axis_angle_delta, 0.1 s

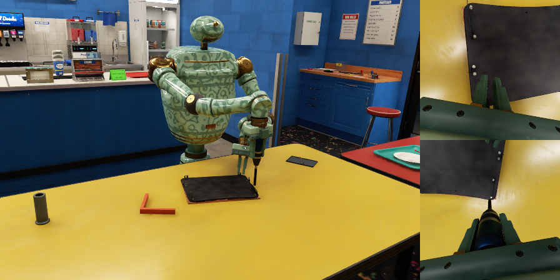R 605 -59 197, 2 0 -100, 0 100 0, 36. L 449 -14 56, 27 -31 -91, -62 -78 8, 12. Base. Camera 1611 -907 661, -81 50 -30, 52 85 3

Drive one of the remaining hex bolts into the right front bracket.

right position: 0.0 0.0 0.1; gripper: 0.0
left position: -2.5 4.4 0.4; rotation: -0.16 0.38 0.91 16.3
base: 0.0 0.0 0.0
